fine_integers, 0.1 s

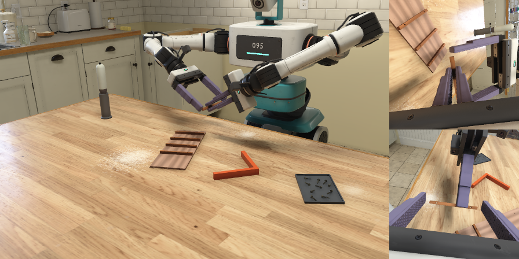R 439 -4 888, 0 84 -54, 100 0 0, 126. L 458 8 880, 0 -86 -51, -1 -51 86, 9. Base. Camera 1455 799 1275, -71 -62 -35, -65 76 -3
43917,-364,88775,-16122,-16167,-8900,12554,45781,750,88003,21091,-113,38,876,0,0,0

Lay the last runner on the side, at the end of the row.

43906,-358,88772,-16122,-16170,-8907,10254,45766,743,88017,21094,-110,35,590,-25,1,0
